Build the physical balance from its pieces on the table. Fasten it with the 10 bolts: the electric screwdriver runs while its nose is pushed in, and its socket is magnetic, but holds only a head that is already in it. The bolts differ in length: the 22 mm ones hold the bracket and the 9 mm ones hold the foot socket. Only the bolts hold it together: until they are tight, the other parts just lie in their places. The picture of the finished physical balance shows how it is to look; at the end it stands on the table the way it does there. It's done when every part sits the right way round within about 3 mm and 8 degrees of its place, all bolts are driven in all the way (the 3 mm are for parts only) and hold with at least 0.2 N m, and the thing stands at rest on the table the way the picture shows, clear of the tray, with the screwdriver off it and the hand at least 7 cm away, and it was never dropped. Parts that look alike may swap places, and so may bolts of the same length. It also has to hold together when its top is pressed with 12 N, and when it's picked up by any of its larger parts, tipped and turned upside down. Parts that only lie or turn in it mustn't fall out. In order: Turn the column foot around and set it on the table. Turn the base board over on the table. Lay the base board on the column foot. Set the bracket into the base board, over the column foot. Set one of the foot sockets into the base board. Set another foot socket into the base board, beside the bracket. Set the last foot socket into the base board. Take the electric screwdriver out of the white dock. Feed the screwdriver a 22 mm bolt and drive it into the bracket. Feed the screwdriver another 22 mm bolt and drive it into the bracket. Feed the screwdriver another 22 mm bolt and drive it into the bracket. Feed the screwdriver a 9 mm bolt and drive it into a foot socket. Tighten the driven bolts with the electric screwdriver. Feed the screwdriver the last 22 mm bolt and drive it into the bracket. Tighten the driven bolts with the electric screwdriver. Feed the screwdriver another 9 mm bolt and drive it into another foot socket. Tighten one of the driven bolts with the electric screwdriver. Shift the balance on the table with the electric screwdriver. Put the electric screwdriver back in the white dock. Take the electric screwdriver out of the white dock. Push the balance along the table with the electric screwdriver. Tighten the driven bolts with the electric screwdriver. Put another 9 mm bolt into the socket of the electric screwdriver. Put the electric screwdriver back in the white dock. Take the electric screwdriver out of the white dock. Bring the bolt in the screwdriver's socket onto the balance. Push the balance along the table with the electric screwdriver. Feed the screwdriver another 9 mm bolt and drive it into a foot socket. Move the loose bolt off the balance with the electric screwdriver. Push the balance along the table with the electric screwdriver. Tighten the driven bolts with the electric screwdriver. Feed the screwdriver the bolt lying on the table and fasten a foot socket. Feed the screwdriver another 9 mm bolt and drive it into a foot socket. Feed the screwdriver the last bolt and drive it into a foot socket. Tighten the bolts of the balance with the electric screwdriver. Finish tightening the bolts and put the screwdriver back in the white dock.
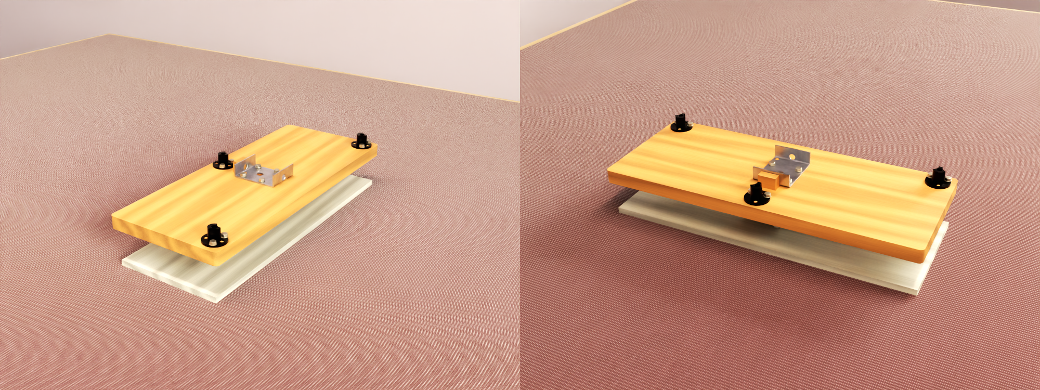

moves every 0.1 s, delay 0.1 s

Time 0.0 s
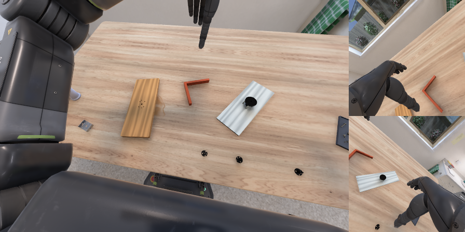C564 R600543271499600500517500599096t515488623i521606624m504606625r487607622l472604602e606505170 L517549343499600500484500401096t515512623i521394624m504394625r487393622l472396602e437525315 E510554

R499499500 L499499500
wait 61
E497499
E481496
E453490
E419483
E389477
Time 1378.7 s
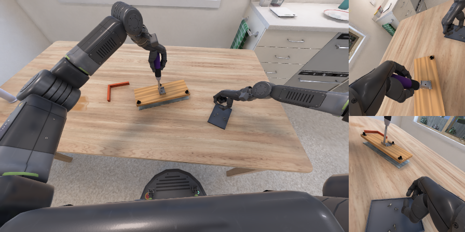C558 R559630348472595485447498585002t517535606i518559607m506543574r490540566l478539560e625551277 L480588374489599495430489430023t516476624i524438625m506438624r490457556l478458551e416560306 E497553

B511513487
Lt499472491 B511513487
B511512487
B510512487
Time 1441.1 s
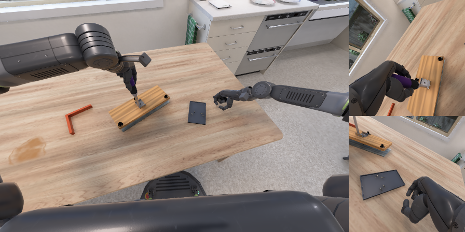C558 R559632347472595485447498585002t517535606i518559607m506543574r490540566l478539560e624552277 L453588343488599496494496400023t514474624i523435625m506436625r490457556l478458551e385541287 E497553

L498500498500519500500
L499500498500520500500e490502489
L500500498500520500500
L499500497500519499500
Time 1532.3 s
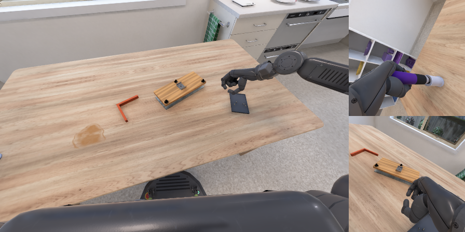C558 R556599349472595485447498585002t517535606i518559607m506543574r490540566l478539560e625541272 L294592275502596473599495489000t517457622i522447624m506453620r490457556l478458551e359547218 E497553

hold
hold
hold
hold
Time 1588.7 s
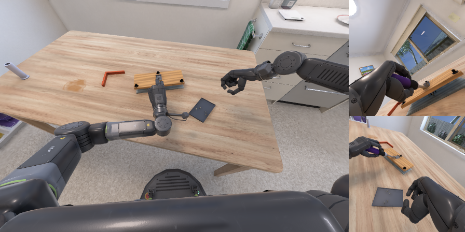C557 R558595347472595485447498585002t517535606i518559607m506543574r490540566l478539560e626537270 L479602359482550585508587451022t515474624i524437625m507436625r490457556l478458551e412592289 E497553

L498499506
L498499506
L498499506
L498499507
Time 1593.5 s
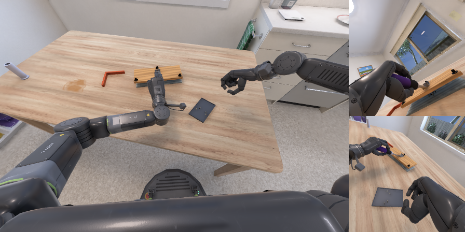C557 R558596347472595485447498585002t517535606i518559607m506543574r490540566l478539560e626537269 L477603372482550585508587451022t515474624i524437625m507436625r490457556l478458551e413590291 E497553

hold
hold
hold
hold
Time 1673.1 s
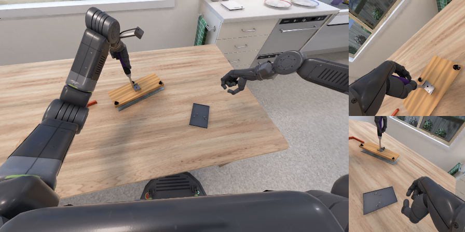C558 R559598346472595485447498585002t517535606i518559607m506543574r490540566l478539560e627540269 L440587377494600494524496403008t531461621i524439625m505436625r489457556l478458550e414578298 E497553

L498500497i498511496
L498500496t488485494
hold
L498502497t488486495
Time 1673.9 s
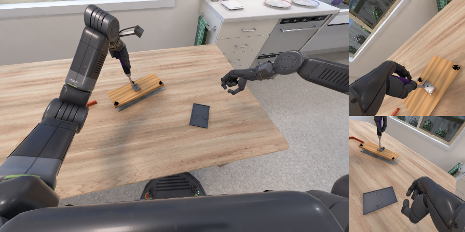C558 R562603348472595485446498584002t517535606i518559607m506543574r490540566l478539560e631545272 L443591378494600493525495403009t530462621i524439625m505436625r489457556l478458551e417583300 E497553

L498502498t500501500i500499500m500499500
Li500499500m500499500
Lt499502500i500499500m500498500
Lt498503501i500498500m500498500
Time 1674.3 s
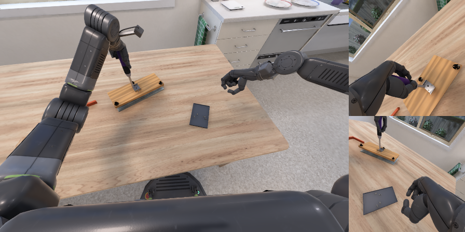C558 R560598346472595485447498585002t517535606i518559607m506543574r490540566l478539560e628540268 L441586376494600493524494403012t532463621i525436625m505434625r489457556l478458551e414577299 E497553

Lt495508502i500494500m500494500r500501501l500501501
Lt492513503i499493500m501495500r500502505
Lt489515503m501498500l501502505
Lt487513502r501501510l501501504
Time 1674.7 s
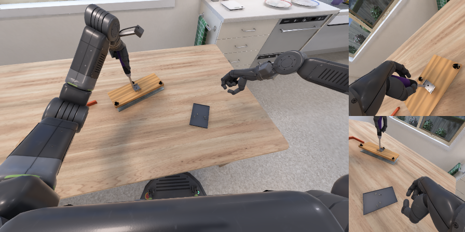C558 R560598346472595485447498585002t517535606i518559607m506543574r490540566l478539560e628540268 L440586376493599492524494403028t527473623i524430625m506429625r489459558l478459552e414577299 E497553

Lt485509501r501501509l501501506
Lt485504500r501500509
Lt489501499l501501503
Lt494498499
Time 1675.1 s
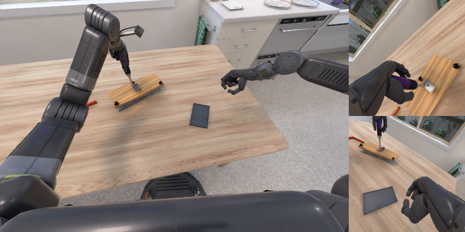C558 R560598346472595485447498585002t517535606i518559607m506543574r490540566l478539560e628540268 L440586376493599492524494403039t509484625i524429625m506429625r490460568l479461558e414577299 E497553

Lt499497499l500500501
Lt502496500
Lt504496500
Lt504496500r500500501
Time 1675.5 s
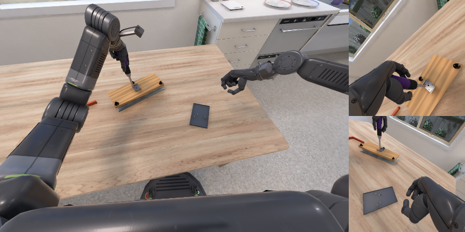C558 R560598346472595485447498585002t517535606i518559607m506543574r490540566l478539560e628540268 L440586376493599492524494403036t509480624i524429625m506429625r490459569l479461560e414577299 E497553

Lt504497500
Lt504497500
Lt503498501r501500500
L499501499t502498501r500500499
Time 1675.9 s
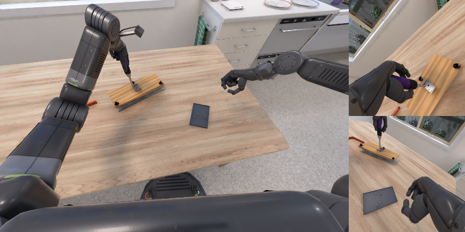C558 R560598346472595485447498585002t517535606i518559607m506543574r490540566l478539560e628540268 L440586376493599492524494403033t514477624i524429625m506429625r490459569l479461560e414577299 E497553

hold
L498499498t501499500r500500498
L497498496499499497500
L496497497r500501498
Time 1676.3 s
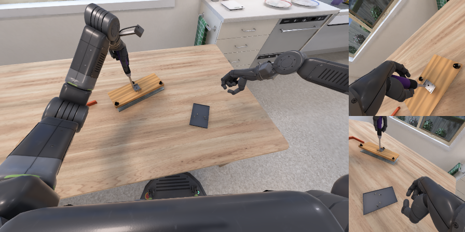C558 R559599348472595485447498585002t517535606i518559607m506543574r490540566l478539560e627541270 L440586378494599491524493403032t516477625i524429625m506429625r490459568l479461560e414578301 E497553

Lr500501498
L499498500
L499499500r500500498
L499500499t499500499
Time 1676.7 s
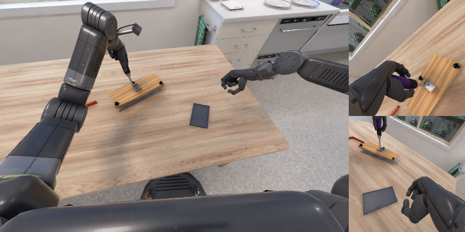C558 R562603348472595485446498584002t517535606i518559607m506543574r490540566l478539560e631545271 L442591377495599491526492404032t516477625i524429625m506429625r490460567l479461560e417582300 E497553

hold
Lr501500498
L499501499
Lt499500500
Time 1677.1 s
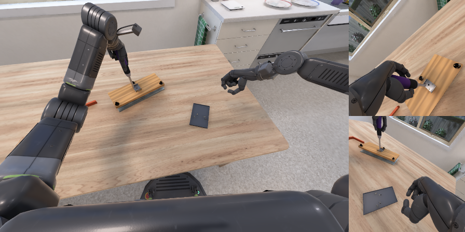C558 R559599348472595485447498585002t517535606i518559607m506543574r490540566l478539560e628541270 L439586378495599491525492403032t515477624i524429625m506429625r490460566l479461560e414578301 E497553

hold
hold
hold
Lt499500501r500501499
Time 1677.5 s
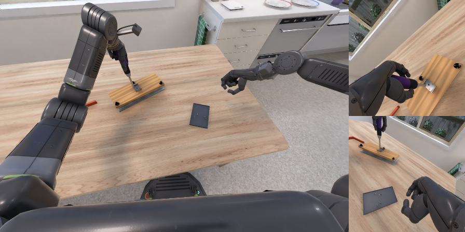C558 R560598346472595485447498585002t517535606i518559607m506543574r490540566l478539560e628540268 L440585376495599491525492403033t515477624i524429625m506429625r490460566l479461560e414577299 E497553

hold
hold
Li500501500
hold
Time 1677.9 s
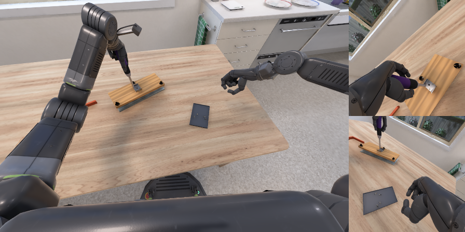C558 R559599348472595485447498585002t517535606i518559607m506543574r490540566l478539560e628541270 L439586378495599491525492403033t515478625i524429625m506429625r490460566l479461560e414578301 E497553

Lt500498500m500501500r499500500
L500501498i500504500m500505500
hold
Li500504500m500505500r501500500
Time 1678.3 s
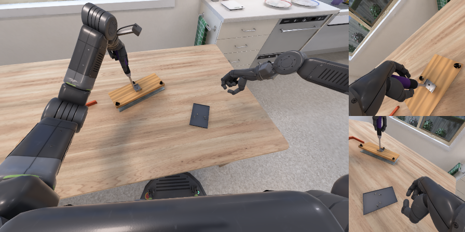C558 R559599348472595485447498585002t517535606i518559607m506543574r490540566l478539560e628541270 L439586378495599491525493403029t515477625i524432625m506432625r489460566l479461560e414578301 E497553

L499501498i500504500m501500500
Li500502500
Lt501490498i499502499m500504498r500500499l500500499
Lt502481495i499507498m499509497r500500497l500500497
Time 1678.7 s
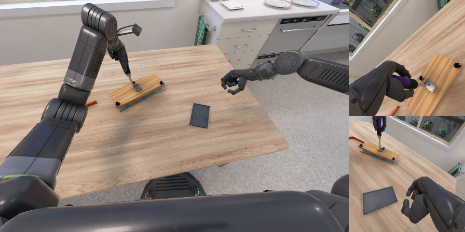C558 R559599348472595485447498585002t517535606i518559607m506543574r490540566l478539560e628541270 L439586378495600491525493403026t515475625i524434625m507433625r490460566l479461559e413578301 E497553

Lt502474491i498512496m499513495l501500497
Lr500500497
Lr500500497l501499498
Lt502476492r500500497l501500498
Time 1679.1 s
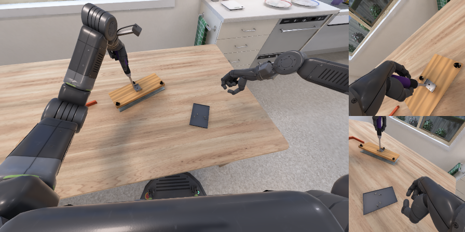C558 R559599348472595485447498585002t517535606i518559607m506543574r490540566l478539560e627541270 L439586378495600491525493403023t515473624i524434625m506435625r490460564l479461557e413578301 E497553

Lr500500497l500500498e511509500
L498501498500500499500r500500497l500500498
L496501496501500497500l500500498
L492500494503500495500r500500497l500499498
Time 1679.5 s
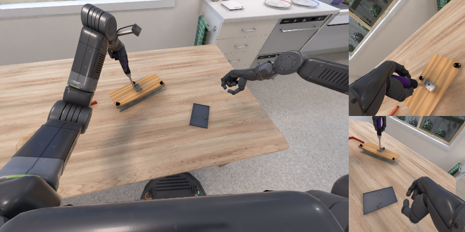C558 R559599348472595485447498585002t517535606i518559607m506543574r490540566l478539560e628541270 L439586378496600491525493403023t515473624i523435625m506435625r490460561l479460554e416580301 E497553

L489500491505500493500l500499498
L487500490506500492500r500500497l500499498
L486501490506500491500t501476492
L486501490506500491500r500499497l500499499
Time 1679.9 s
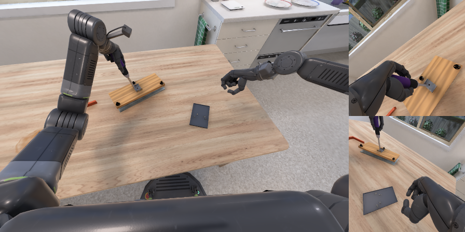C558 R559599348472595485447498585002t517535606i518559607m506543574r490540566l478539560e628541270 L436587375506600498524497403023t515473624i523435625m506435625r490460560l478459552e412585296 E497553

L486501490506500491500
L486502490506500491500
L487502490506500491500r500499498
L488502490506500491500
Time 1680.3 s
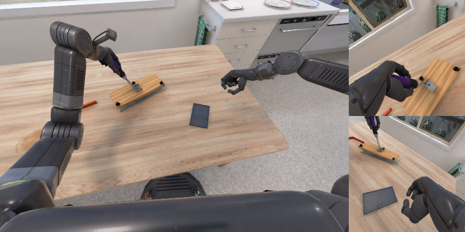C558 R559599348472595485447498585002t517535606i518559607m506543574r490540566l478539560e628541270 L431588372518598507524502403023t515473624i523435625m506435625r490460558l478458551e407591290 E497553

L488502491506500492500
L489501492505500493500r500499498
L492497494
L496492496501500498500
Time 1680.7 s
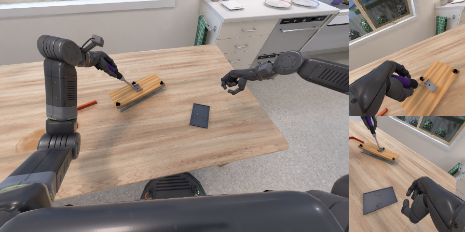C558 R559599348472595485447498585002t517535606i518559607m506543574r490540566l478539560e628541270 L427589369529595514524507403023t515473624i523435625m506435625r490459558l478458551e403597282 E497553

L498486497r500499498
L498483498
L498483498
L498487498
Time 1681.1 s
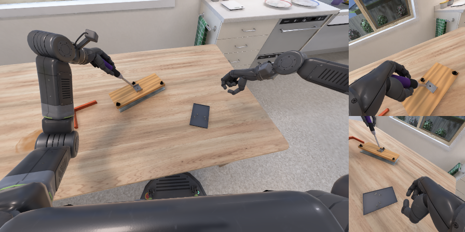C558 R559599348472595485447498585002t517535606i518559607m506543574r490540566l478539560e628541270 L426584368529594514524507403023t515473624i523435625m506435625r489458557l478458551e402596283 E497553

L499492498r500499499
hold
hold
hold
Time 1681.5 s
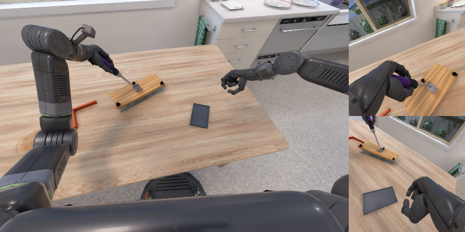C558 R559599348472595485447498585002t517535606i518559607m506543574r490540566l478539560e628541270 L426582368529595514524507403023t515473624i523435625m506435625r489458557l478458551e402594284 E497553

hold
hold
L503497500499501501500
L508496502498501503500
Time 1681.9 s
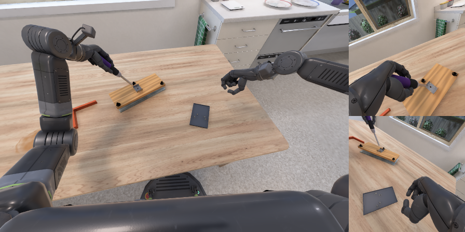C558 R559599348472595485447498585002t517535606i518559607m506543574r490540566l478539560e628541270 L426582368529595514524507403023t515473624i523435625m506435625r489458557l478458551e402594284 E497553

L519494505496502507500
L531493508493503511500
L540492510490504515500
L545492512489505517500
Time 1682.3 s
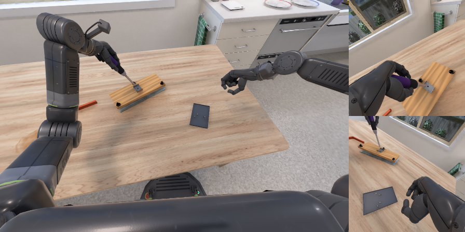C558 R559599348472595485447498585002t517535606i518559607m506543574r490540566l478539560e628541270 L435581371519598506521502402023t515473624i523435625m506435625r489458557l478458551e406590290 E497553

L541495510490505516500
L533498506492504513500
L520501503495502509500
L509501501
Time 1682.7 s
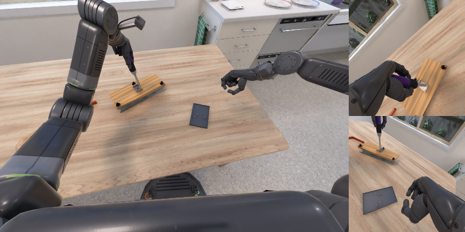C558 R559599348472595485447498585002t517535606i518559607m506543574r490540566l478539560e627541270 L450580374497600492515492401023t515473624i523435625m506435625r489458557l478458551e419578302 E497553

L502501499
L500500499500500500500
hold
hold
